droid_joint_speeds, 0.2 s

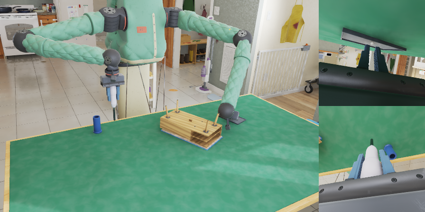R joints 65 74 -74 123 -101 87 49, 609 -402 232, 0 0 -100, -1 -100 0, 35. L joints 83 27 -127 79 91 -106 0, 720 314 27, -48 69 -54, -82 -58 0, 12. Torso joints 764. Base. Camera 1829 -773 766, -81 42 -42, 45 89 2

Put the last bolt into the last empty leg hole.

[0.00, 0.00, 0.00, 0.00, 0.00, 0.00, 0.00, 1.00, -0.04, 0.00, 0.01, -0.04, 0.01, 0.01, 0.01, 0.89, 0.000, 0.000, 0.000, 0.00]
